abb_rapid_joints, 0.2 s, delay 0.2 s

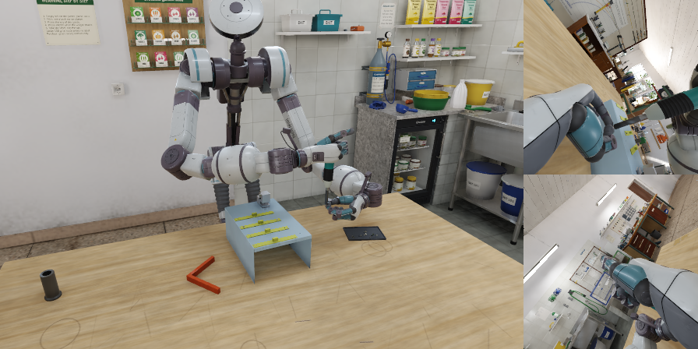R joints 62 19 -53 86 124 -39 18, 675 213 379, -54 84 3, 84 54 2, 0, tips 86 116 98, 32 52 87, 7 52 86. L joints 35 14 1 72 99 -75 13, 717 139 151, -27 -96 5, -94 28 18, 0, tips 24 -49 133, 28 -66 136, 9 -55 82. Torso joints 530. Base. Camera 1755 -470 752, -88 30 -37, 33 94 -1
T_ROB_R: MoveAbsJ [61.7,19.1,-52.6,85.9,123.8,-38.8,17.9], vmax, fine, tool0;
T_ROB_R: g_MoveTo 0.0;
T_ROB_R: Set_thumb [86.0,116.4,98.2];
T_ROB_R: Set_index [31.7,52.4,86.6];
T_ROB_R: Set_middle [6.6,51.7,85.8];
T_ROB_L: MoveAbsJ [34.9,14.5,1.3,71.9,98.7,-75.3,13.3], vmax, fine, tool0;
T_ROB_L: g_MoveTo 0.0;
T_ROB_L: Set_thumb [24.3,-49.2,133.3];
T_ROB_L: Set_index [27.6,-65.5,135.9];
T_ROB_L: Set_middle [9.0,-54.9,82.4];
Set_torso [529.8];
Set_base [0.0,0.0,0.0];

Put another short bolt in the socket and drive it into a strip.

T_ROB_R: MoveAbsJ [61.9,19.2,-52.7,86.0,123.7,-38.7,18.0], vmax, fine, tool0;
T_ROB_R: Set_thumb [83.4,117.9,98.2];
T_ROB_R: Set_index [32.4,54.2,80.2];
T_ROB_R: Set_middle [7.2,54.3,78.8];
T_ROB_L: MoveAbsJ [34.9,14.2,1.3,70.4,98.8,-75.5,11.8], vmax, fine, tool0;
T_ROB_L: Set_thumb [25.1,-50.7,132.4];
T_ROB_L: Set_index [27.8,-62.9,134.0];
T_ROB_L: Set_middle [9.0,-54.9,85.5];
Set_base [0.1,0.0,0.0];
